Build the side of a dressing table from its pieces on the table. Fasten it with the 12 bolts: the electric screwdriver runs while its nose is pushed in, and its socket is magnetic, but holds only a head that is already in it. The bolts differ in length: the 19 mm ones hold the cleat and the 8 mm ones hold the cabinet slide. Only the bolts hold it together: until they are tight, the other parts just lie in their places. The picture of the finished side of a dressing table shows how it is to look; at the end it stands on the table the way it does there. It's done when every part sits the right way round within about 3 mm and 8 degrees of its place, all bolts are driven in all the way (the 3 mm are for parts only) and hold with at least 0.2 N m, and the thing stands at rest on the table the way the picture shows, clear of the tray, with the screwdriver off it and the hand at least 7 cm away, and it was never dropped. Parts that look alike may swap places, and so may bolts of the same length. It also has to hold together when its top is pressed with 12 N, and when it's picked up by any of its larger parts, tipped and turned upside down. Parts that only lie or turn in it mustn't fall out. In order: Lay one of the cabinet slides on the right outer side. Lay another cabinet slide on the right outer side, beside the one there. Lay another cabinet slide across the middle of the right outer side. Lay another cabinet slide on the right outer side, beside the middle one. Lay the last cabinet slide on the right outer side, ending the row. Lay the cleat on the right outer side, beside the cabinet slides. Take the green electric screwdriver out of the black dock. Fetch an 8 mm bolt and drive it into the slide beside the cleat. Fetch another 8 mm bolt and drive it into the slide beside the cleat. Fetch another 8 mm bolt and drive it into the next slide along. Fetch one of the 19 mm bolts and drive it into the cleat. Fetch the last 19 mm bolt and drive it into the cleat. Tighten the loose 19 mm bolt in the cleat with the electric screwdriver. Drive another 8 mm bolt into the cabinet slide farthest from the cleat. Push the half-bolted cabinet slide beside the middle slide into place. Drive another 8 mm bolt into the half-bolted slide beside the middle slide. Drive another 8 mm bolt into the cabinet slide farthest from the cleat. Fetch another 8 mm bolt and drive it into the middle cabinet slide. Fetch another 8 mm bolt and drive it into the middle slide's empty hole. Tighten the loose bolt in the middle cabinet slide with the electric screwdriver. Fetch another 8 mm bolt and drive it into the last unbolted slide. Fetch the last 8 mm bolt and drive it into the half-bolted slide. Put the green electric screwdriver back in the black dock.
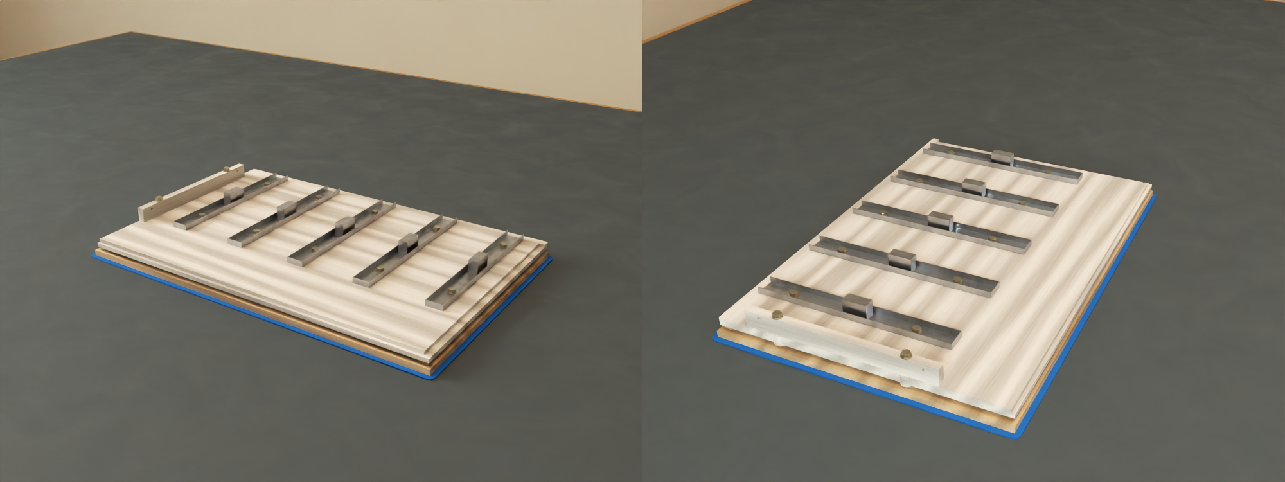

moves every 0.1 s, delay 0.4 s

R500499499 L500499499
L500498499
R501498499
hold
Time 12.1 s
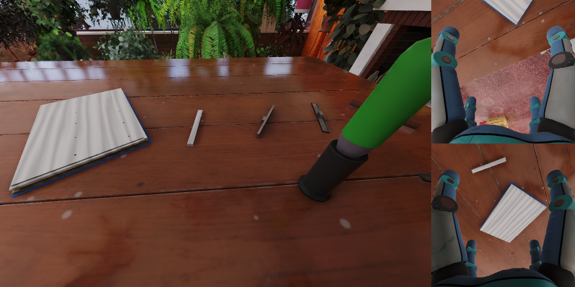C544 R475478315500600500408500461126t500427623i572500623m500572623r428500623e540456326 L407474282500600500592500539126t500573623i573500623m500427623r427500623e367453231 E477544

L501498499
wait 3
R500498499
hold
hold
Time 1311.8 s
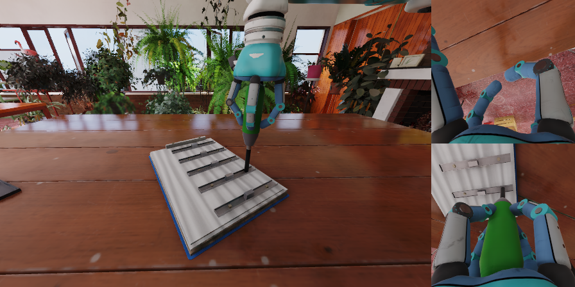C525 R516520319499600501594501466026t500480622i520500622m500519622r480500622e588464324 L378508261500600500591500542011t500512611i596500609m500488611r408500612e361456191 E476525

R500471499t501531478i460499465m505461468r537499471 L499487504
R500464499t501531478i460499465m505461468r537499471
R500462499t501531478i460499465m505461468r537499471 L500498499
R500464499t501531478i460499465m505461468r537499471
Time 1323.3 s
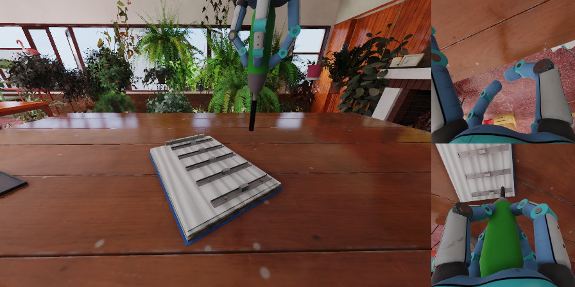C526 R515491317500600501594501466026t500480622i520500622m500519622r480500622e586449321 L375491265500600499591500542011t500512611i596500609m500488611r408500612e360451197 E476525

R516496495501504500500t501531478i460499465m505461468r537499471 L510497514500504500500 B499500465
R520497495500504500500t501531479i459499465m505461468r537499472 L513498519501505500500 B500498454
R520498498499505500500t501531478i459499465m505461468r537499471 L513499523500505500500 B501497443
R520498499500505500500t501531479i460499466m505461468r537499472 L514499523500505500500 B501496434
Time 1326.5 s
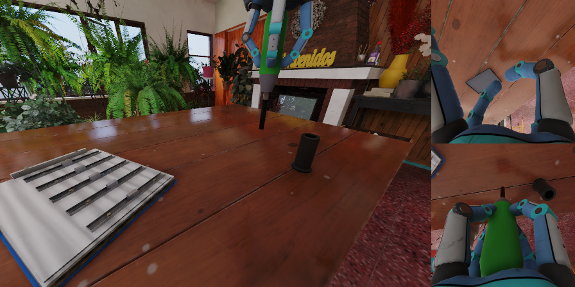C525 R522495321500600500593500464025t500480622i520500622m500519622r480500622e595453317 L382495271500600499592500540011t500512611i596500609m500488611r408500612e361454203 E476525

R502497498500501500500t501531479i459499465m505461468r537499472
Rt501531479i459499465m505461468r537499472 L501498499
Rt501531479i459499465m505461468r537499472
Rt501531479i459499465m505461468r537499472
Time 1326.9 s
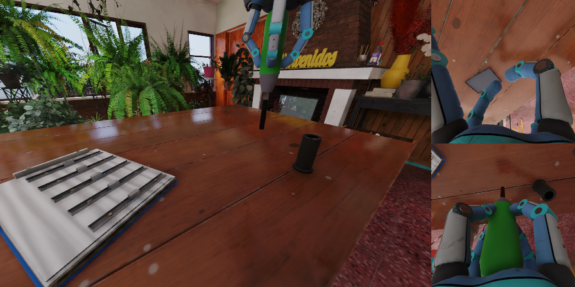C525 R523495321500600501593500464025t500480622i520500622m500519622r480500622e595453317 L382495272500600499592500540011t500512611i596500609m500488611r408500612e361454204 E476525

Rt501531479i459499465m505461468r537499472
Rt501531479i459499465m505461468r537499472
R503495499t501531479i459499465m505461468r537499472
R508491501t501531479i459499465m505461468r537499472
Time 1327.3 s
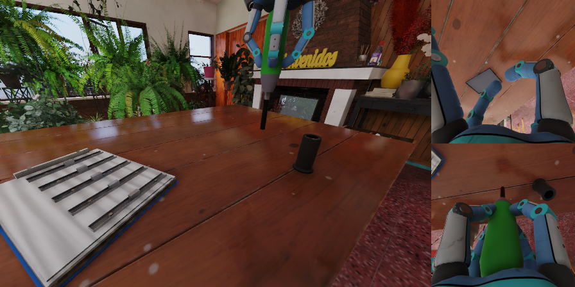C525 R523494321500600501593500463025t500480622i520500622m500519622r480500622e595453317 L382495272500600500592500539011t500512611i596500609m500488611r408500612e361454205 E476525

R519489503t501531479i459499465m505461468r537499472
R534492506t501531479i459499465m505461468r537499472
R545496508t501531479i459499465m505461468r537499472
R549497509t501531479i459499465m505461468r537499472
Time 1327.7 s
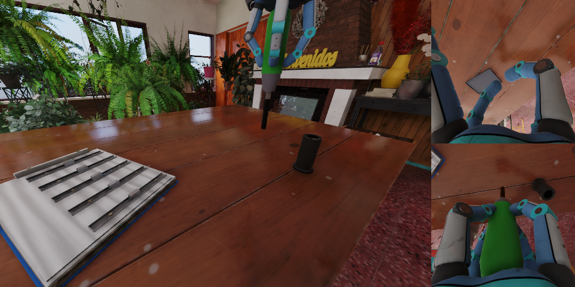C525 R524494321500600500593500463025t500480622i520500622m500519622r480500622e595453317 L382495272500600500592500539011t500512611i596500609m500488611r408500612e361454205 E476525

R547497509t501531479i459499465m505461468r537499472
R540499508t501531479i459499465m505461468r537499472
R529502506t501531479i459499465m505461468r537499472
R515507503t501531479i459499465m505461468r537499472
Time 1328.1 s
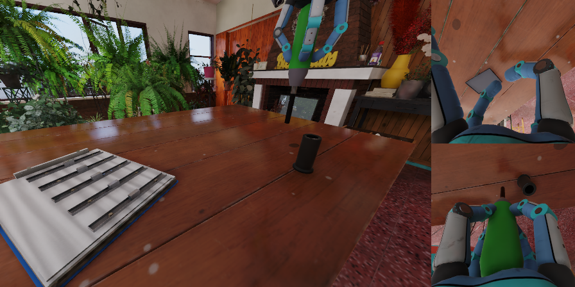C525 R540492324499600501593501463025t500480622i520500622m500519622r480500622e607452310 L382495272500600500592500539011t500512611i596500609m500488611r408500612e361454205 E476525

R505509500t501531479i459499465m505461468r537499472
R501504499t501531479i459499465m505461468r537499472
Rt501531479i459499465m505461468r537499472
Rt501531479i459499465m505461468r537499472
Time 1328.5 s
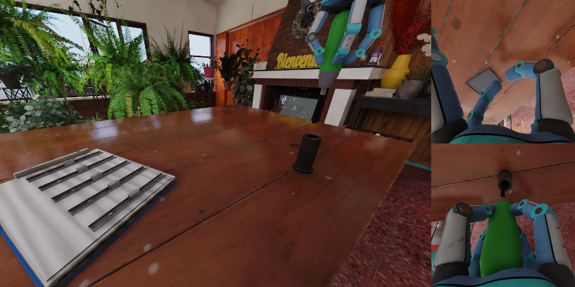C525 R555494327499600500593501463025t500480622i520500622m500519622r480500622e620452298 L382495272500600500592500539011t500512611i596500609m500488611r408500612e360454205 E476525

Rt501531479i459499465m505461468r537499472
Rt501531479i459499465m505461468r537499472
Rt501531479i459499465m505461468r537499472
Rt501531479i459499465m505461468r537499472
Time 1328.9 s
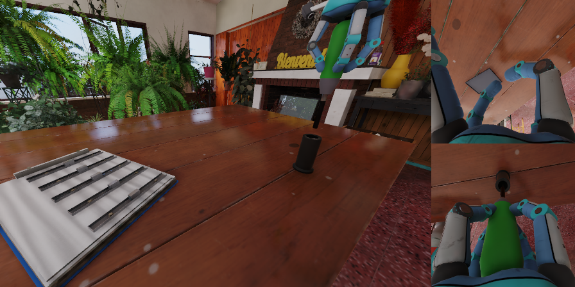C525 R556496327500600500593500463025t500480622i520500622m500519622r480500622e621452297 L382495272500600500592500539011t500512611i596500609m500488611r408500612e361454205 E476525

Rt501531479i459499465m505461468r537499472
Rt501531479i459499465m505461468r537499472
Rt501531479i459499465m505461468r537499472
Rt501531479i459499465m505461468r537499472
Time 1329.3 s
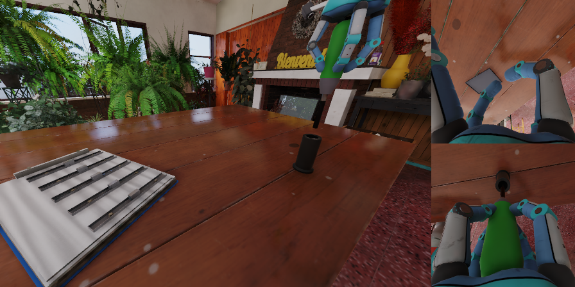C525 R556496327500600500593500463025t500480622i520500622m500519622r480500622e621452297 L382495272500600500592500539011t500512611i596500609m500488611r408500612e361454205 E476525

Rt501531479i459499465m505461468r537499472
Rt501531479i459499465m505461468r537499472
Rt501531479i459499465m505461468r537499472
Rt501531479i459499465m505461468r537499472
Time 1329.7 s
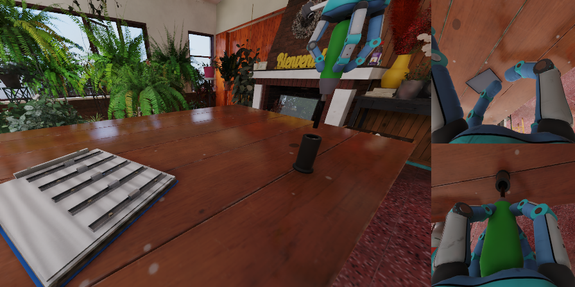C525 R556496327500600500593500463025t500480622i520500622m500519622r480500622e621452297 L382495272500600500592500539011t500512611i596500609m500488611r408500612e361454205 E476525

Rt501531479i459499465m505461468r537499472
Rt501531479i459499465m505461468r537499472
Rt501531479i459499465m505461468r537499472
Rt501531479i459499465m505461468r537499472
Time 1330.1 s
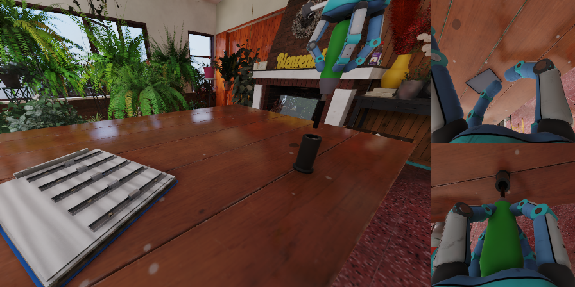C525 R556496327500600500593500463025t500480622i520500622m500519622r480500622e621452297 L382495272500600500592500539011t500512611i596500609m500488611r408500612e361454205 E476525

Rt501531479i459499465m505461468r537499472
Rt501531479i459499465m505461468r537499472
Rt501531479i459499465m505461468r537499472
Rt501531479i459499465m505461468r537499472
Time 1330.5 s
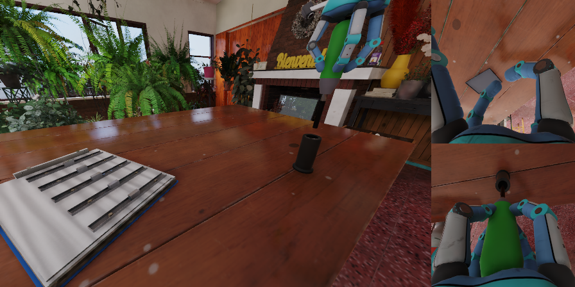C525 R556496327500600500593500463025t500480622i520500622m500519622r480500622e621452297 L382495272500600500592500539011t500512611i596500609m500488611r408500612e361454205 E476525

Rt501531479i459499465m505461468r537499472
Rt501531479i459499465m505461468r537499472
Rt501531479i459499465m505461468r537499472
R500501499t501531479i459499465m505461468r537499472
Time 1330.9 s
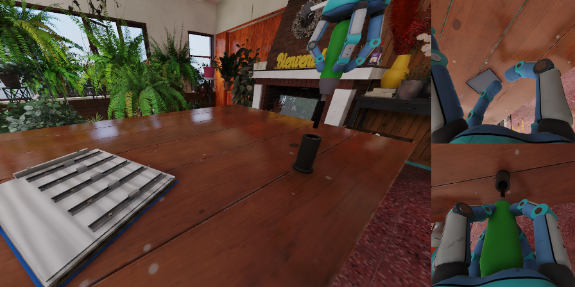C525 R556496327500600500593500463025t500480622i520500622m500519622r480500622e621452297 L382495272500600500592500539011t500512611i596500609m500488611r408500612e361454205 E476525

R500510499t501531479i459499465m505461468r537499472
R500519499t501531479i459499465m505461468r537499472
R500525499t501531479i459499465m505461468r537499472
R500528499t501531479i459499465m505461468r537499472
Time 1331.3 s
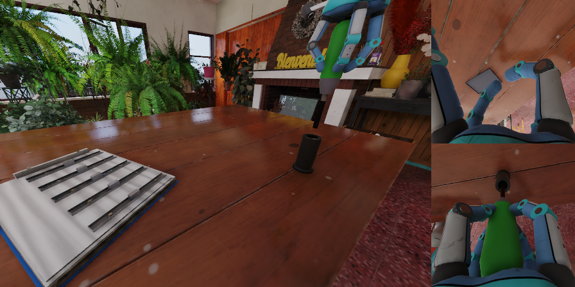C525 R556496327500600500593500463025t500480622i520500622m500519622r480500622e621452297 L382495272500600500592500539011t500512611i596500609m500488611r408500612e361454205 E476525

R501529499t501531479i459499465m505461468r537499472
R501525499t501531479i459499465m505461468r537499472
R500519499t501531479i459499465m505461468r537499472e499503502
R500513499t501531479i459499465m505461468r537499472
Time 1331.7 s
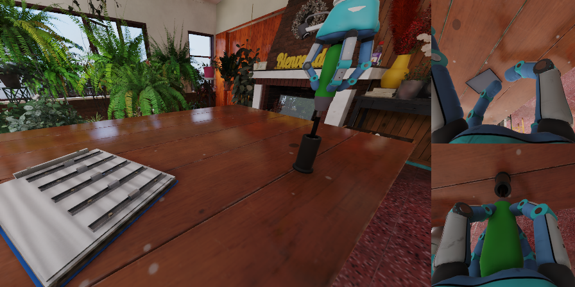C525 R556506327500600500593500463025t500480622i520500622m500519622r480500622e622454297 L382495272500600500592500539011t500512611i596500609m500488611r408500612e361454205 E476525

R500508500t501531479i459499465m505461468r537499472
R500507499t501531479i459499465m505461468r537499472
R500507499t501531479i459499465m505461468r537499472
R500505499t501531479i459499465m505461468r537499472
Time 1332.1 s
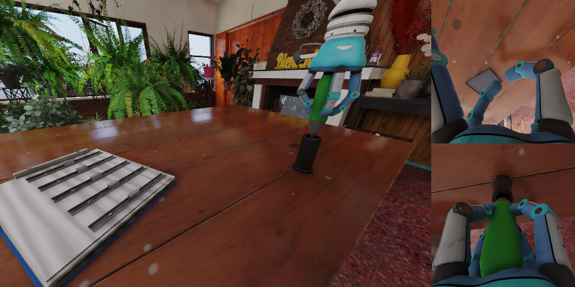C525 R556518327500600500593500463025t500480622i520500622m500519622r480500622e622457298 L382495272500600500592500539011t500512611i596500609m500488611r408500612e360454205 E476525

R501501499t501531479i459499465m505461468r537499472
Rt501531479i459499465m505461468r537499472
Rt501531479i459499465m505461468r537499472
Rt501531478i459499465m505461468r537499472
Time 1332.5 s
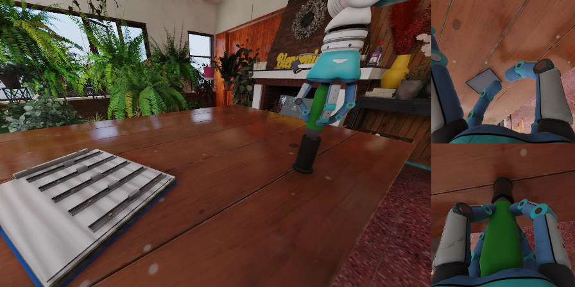C525 R556522327500600500593500463025t500480622i520500622m500519622r480500622e622458298 L382495272500600500592500539011t500512611i596500609m500488611r408500612e361454205 E476525

Rt501531479i459499465m505461468r537499472
Rt501530479i459499465m505461468r537499472
Rt501531479i459499465m505461468r537499472
R500499499t501520489i471499483m502473484r525499486
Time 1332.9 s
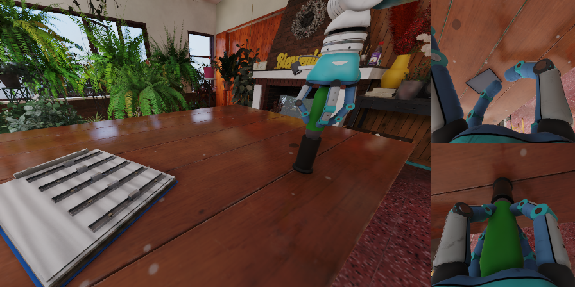C525 R556523327500600500593500463025t500480622i520500622m500519622r480500622e622459298 L382495272500600500592500539011t500512611i596500609m500488611r408500612e361454205 E476525

Rt500504498i494500498m501495498r505500498
Rt500499500i501500500m500501500r499500500
Rt500498500i502500500m500502500r498500500
Rt500497500i502500500m500503500r497500500
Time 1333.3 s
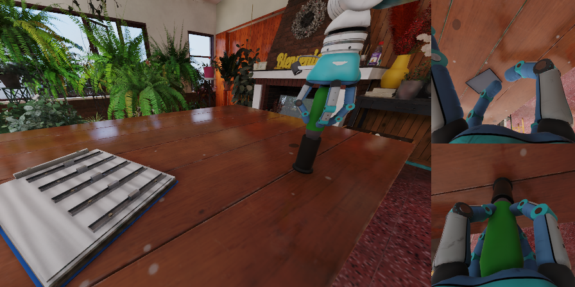C525 R556523327500600500593501463025t500480622i520500622m500519622r480500622e622459298 L382495272500600500592500539011t500512611i596500609m500488611r408500612e361454205 E476525

Rt500494500i506500500m500508500r494500500
Rt500485501i516500500m500517500r486500501
Rt500488501i514500500m500514500
hold
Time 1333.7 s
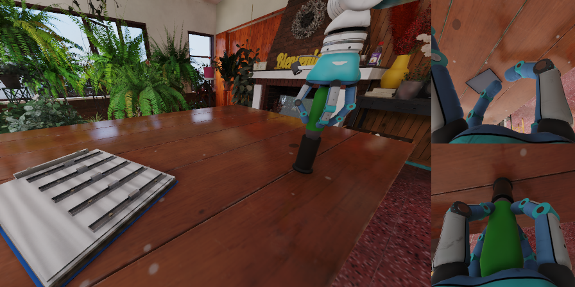C525 R556523327500600501593500463031t500477622i523500623m500522623r477500622e622459298 L382495272500600500592500539011t500512611i596500609m500488611r408500612e361454205 E476525

hold
Rt500499500i501500500r498500500
Rt500499500
hold
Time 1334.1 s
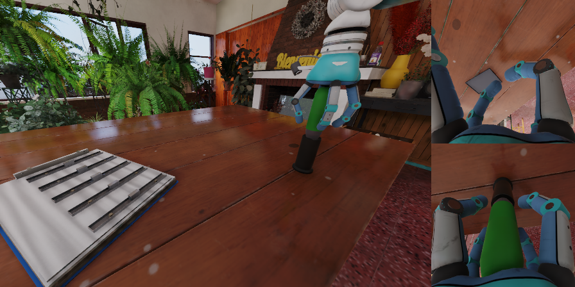C525 R556523327500600500593500463058t500464623i536500623m500535623r465500623e622459298 L382495272500600500592500539011t500512611i596500609m500488611r408500612e361454205 E476525

hold
hold
hold
hold
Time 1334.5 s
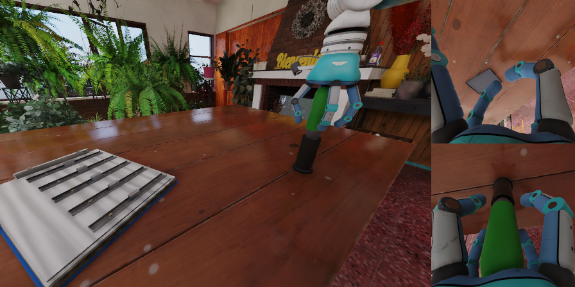C525 R556523327500600500593500463062t500463623i538500623m500538623r463500623e622459298 L382495272500600500592500539011t500512611i596500609m500488611r408500612e361454205 E476525

hold
hold
R501493500
R501483500
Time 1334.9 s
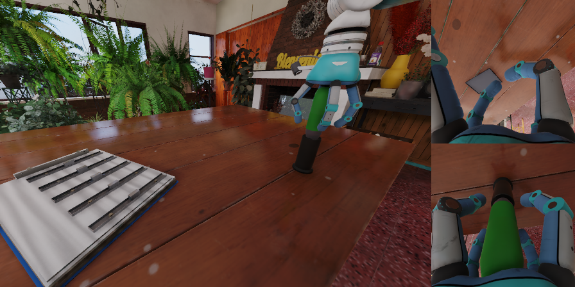C525 R556523327500600500593500463062t500462623i538500623m500538623r463500623e622459298 L382495272500600500592500539011t500512611i596500609m500488611r408500612e361454205 E476525

R500471500
R500461499
R500457499
R500459499
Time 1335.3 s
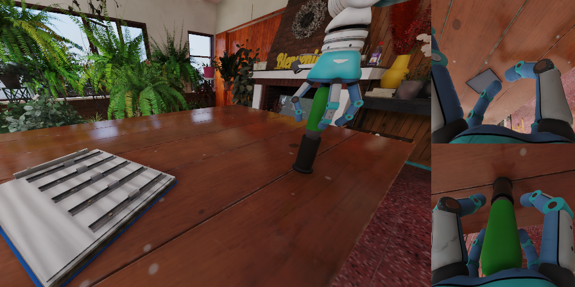C525 R556521327500600500593500463062t500462623i538500623m500538623r463500623e622458298 L382495272500600500592500539011t500512611i596500609m500488611r408500612e361454205 E476525

R500465499
R500473499
R500484499
R500492500
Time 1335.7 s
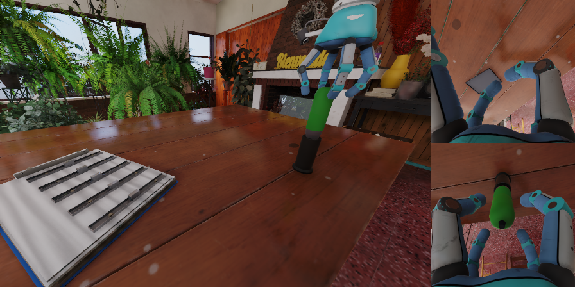C525 R556505327500600501593501463062t500462623i538500623m500538623r463500623e622454297 L382495272500600500592500539011t500512611i596500609m500488611r408500612e361454205 E476525

hold
hold
R501499499
hold
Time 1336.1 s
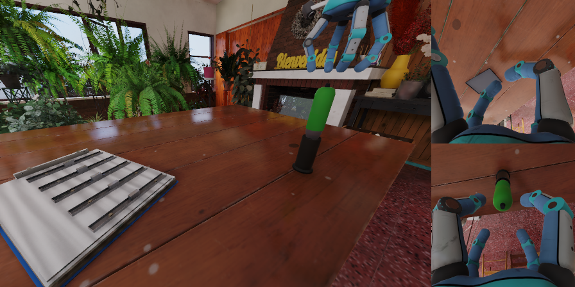C525 R556495327500600500593501463062t500462623i538500623m500538623r463500623e621452297 L382495272500600500592500539011t500512611i596500609m500488611r408500612e361454205 E476525

hold
hold
hold
hold
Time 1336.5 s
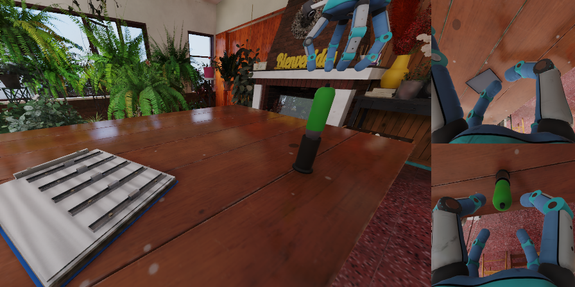C525 R556495327500600500593500463062t500462623i538500623m500538623r463500623e621452297 L382495272500600500592500539011t500512611i596500609m500488611r408500612e361454205 E476525

hold
hold
hold
hold
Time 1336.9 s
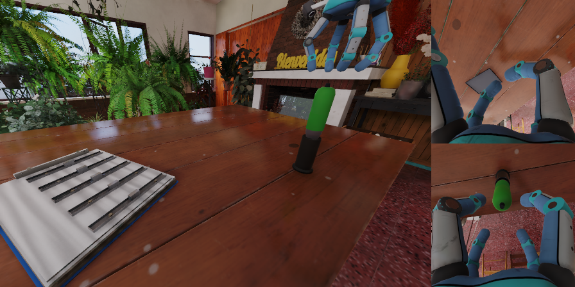C525 R556495327500600500593500463062t500462623i538500623m500538623r463500623e621452297 L382495272500600500592500539011t500512611i596500609m500488611r408500612e361454205 E476525

hold
hold
hold
hold
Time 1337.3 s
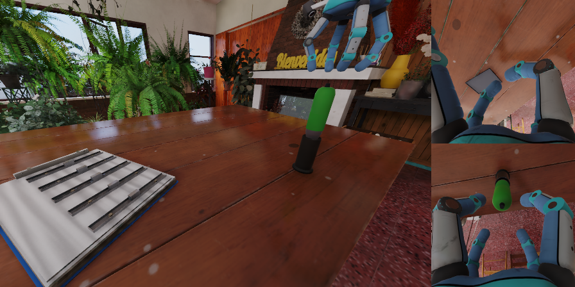C525 R556495327500600500593500463062t500462623i538500623m500538623r463500623e621452297 L382495272500600500592500539011t500512611i596500609m500488611r408500612e361454205 E476525

hold
hold
hold
hold
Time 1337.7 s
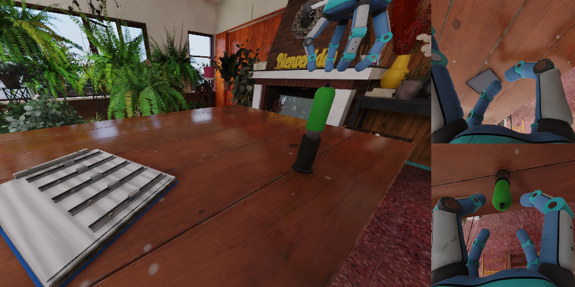C525 R556495327500600500593500463062t500462623i538500623m500538623r463500623e621452297 L382495272500600500592500539011t500512611i596500609m500488611r408500612e361454205 E476525

done
